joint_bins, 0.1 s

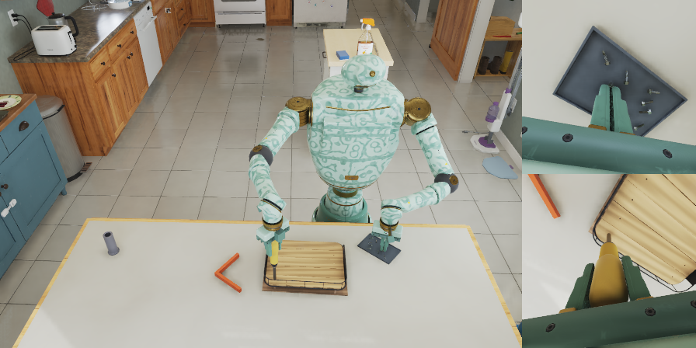R joints 87 31 -71 50 113 -116 10, 629 -320 201, 0 1 -100, -71 70 1, 34. L joints 50 26 -67 97 85 -113 -99, 431 114 16, 0 -1 -100, -30 -96 0, 2. Torso joints 320. Base. Camera 1642 -248 1305, -79 -8 -60, -7 100 -4

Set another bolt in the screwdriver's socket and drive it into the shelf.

128 128 128 129 128 128 128 1 129 129 128 130 130 126 130 3 128 128 128 128
